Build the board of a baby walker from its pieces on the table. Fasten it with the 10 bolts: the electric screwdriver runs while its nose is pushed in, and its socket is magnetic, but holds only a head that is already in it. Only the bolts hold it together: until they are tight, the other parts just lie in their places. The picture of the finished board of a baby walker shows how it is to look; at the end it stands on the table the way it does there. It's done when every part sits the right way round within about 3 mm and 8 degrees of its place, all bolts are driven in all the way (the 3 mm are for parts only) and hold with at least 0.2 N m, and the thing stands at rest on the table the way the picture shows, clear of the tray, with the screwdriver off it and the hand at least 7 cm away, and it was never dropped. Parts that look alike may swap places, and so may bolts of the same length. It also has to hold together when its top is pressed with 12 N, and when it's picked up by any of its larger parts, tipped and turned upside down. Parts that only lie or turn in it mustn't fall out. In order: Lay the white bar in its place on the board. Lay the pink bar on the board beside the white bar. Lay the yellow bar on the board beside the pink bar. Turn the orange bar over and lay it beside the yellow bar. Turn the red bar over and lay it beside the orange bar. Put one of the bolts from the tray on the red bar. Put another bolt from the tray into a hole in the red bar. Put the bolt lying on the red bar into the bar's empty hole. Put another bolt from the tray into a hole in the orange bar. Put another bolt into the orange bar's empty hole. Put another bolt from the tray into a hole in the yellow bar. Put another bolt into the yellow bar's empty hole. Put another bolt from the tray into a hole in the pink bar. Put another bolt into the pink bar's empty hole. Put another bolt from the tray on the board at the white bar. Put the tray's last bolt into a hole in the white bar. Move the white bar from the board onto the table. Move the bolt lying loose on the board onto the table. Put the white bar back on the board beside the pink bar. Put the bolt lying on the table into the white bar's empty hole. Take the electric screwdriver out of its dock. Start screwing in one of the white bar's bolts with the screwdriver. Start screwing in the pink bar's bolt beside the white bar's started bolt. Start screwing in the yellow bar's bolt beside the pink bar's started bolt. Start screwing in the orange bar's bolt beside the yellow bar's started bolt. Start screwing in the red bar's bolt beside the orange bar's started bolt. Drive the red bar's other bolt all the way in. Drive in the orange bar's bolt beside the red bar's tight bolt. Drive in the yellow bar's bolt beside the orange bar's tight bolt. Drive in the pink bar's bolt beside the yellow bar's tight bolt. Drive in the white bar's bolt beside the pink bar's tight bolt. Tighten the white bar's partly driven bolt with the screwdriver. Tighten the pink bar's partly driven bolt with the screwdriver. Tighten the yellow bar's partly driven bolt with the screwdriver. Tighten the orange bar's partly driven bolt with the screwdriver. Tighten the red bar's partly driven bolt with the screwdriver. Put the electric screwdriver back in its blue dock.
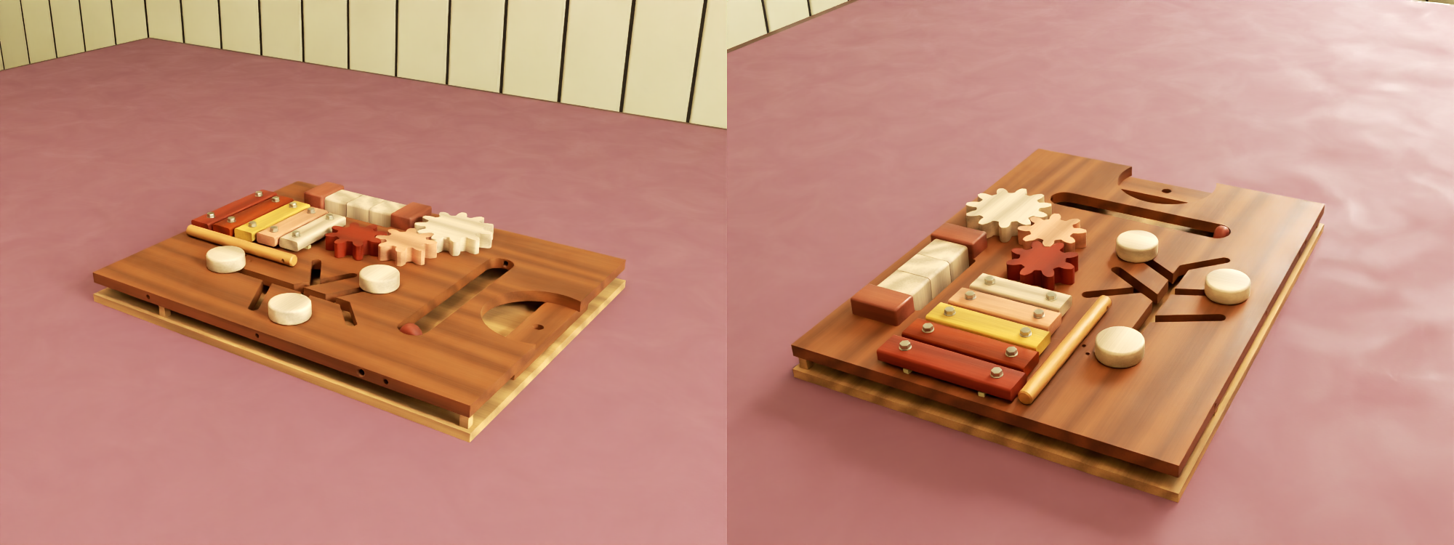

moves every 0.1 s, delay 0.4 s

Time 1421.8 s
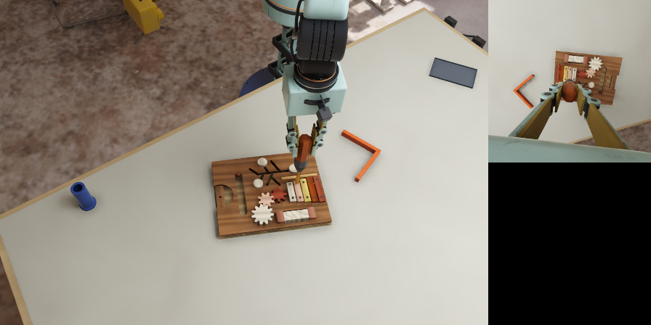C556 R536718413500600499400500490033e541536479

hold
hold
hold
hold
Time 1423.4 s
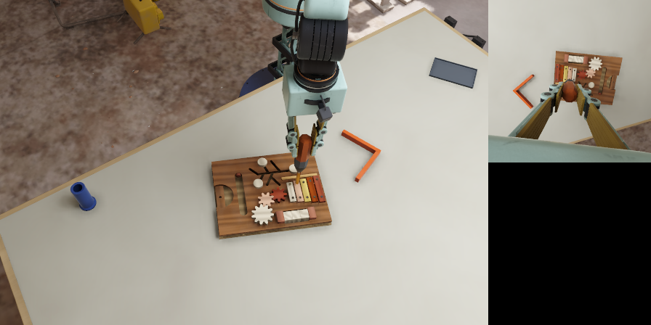C556 R536719413500600499400500490033e541536479

hold
hold
R500503500
hold
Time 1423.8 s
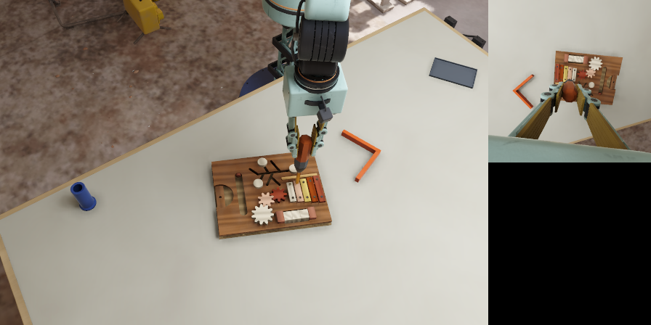C556 R536719413500600499400499490033e542536478

hold
hold
hold
R501503501
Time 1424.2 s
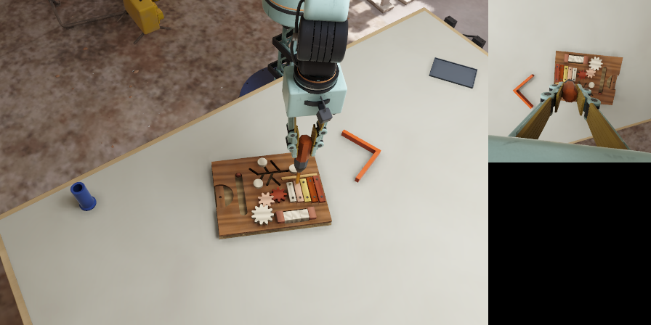C556 R536719413500600499400500490033e541536478

R501503501
hold
hold
hold
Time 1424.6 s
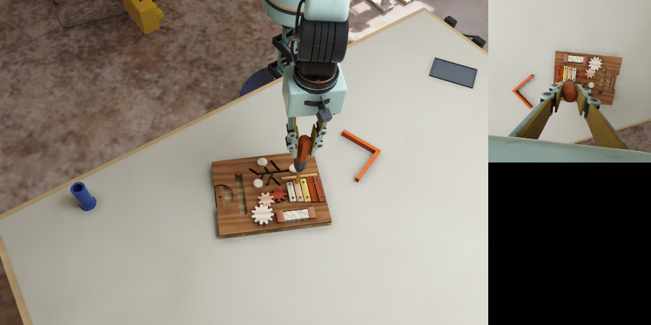C556 R536719413500600499400500490033e542536478

hold
R500503500
hold
R500503500
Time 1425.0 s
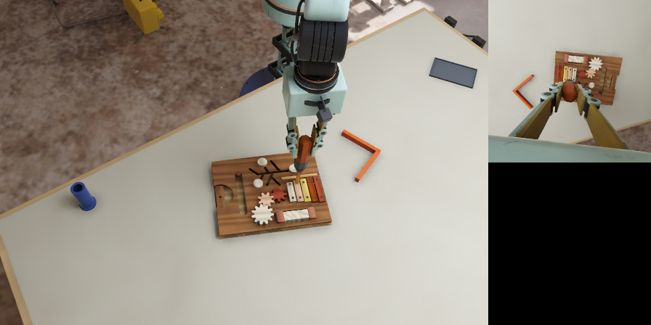C556 R536719413500600499400500490033e542536478

hold
R500504501
hold
R499503501
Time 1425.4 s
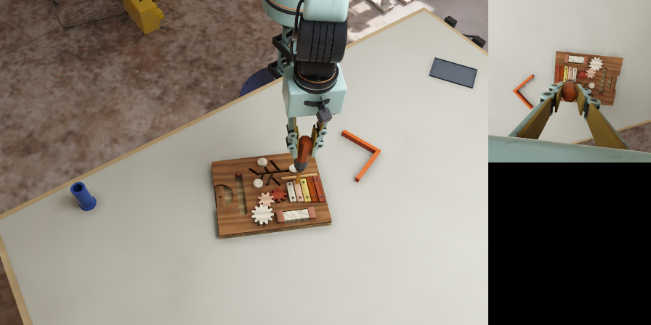C556 R536719413501600499400500490033e541536478

hold
hold
hold
hold
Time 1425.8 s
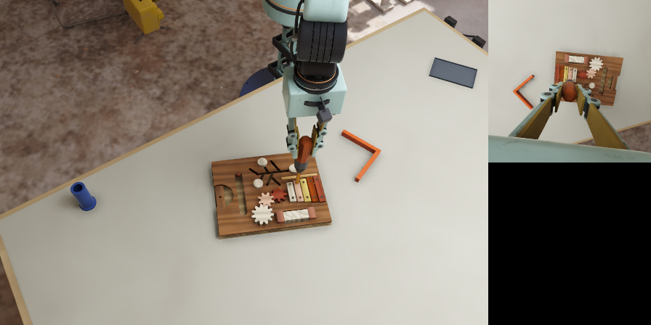C556 R536720413500600498400500490033e541537478

hold
R500501501
R500499501
hold
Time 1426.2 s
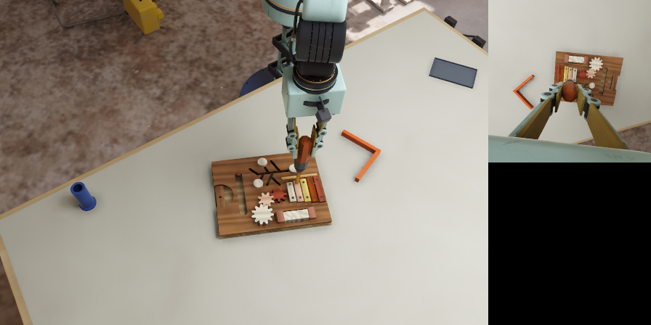C556 R536720413501600498400501490033e541536478

hold
R500500500
hold
R500501500
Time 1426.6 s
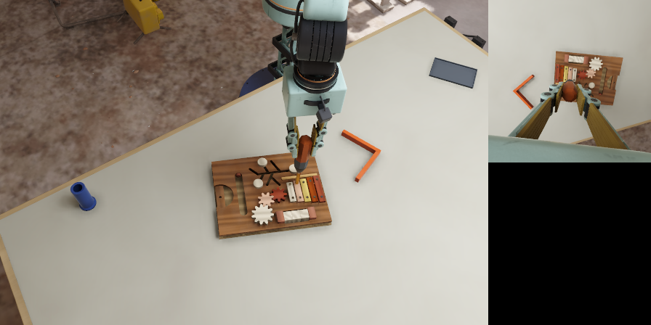C556 R536719413500600498400500490033e541536478

R500500501
R500499501
hold
hold
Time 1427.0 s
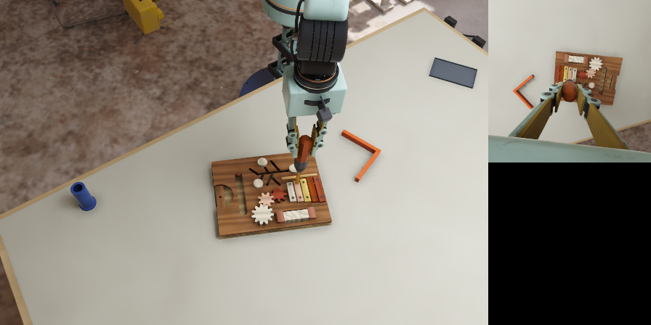C556 R536719413500600499400500490033e541536478

hold
hold
hold
hold
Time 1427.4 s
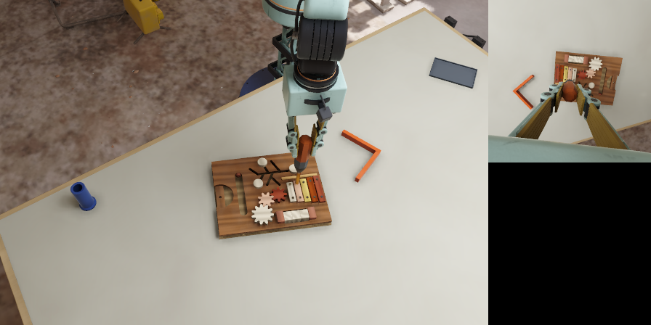C556 R536719413500600498400500490033e541536479

hold
hold
hold
hold
